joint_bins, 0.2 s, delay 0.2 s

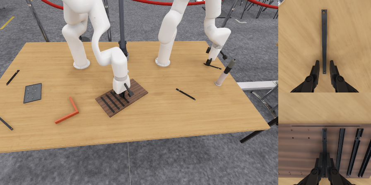R joints 64 20 -23 129 15 34 -4, 415 -24 797, 0 1 -100, 56 -83 -1, 9. L joints -56 8 -25 147 7 26 -29, 113 710 791, 0 0 -100, 85 -53 0, 26. Camera 1005 -18 1514, -63 11 -77, 11 99 6

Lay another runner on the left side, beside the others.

128 128 128 128 128 128 128 0 128 128 128 128 128 128 128 74
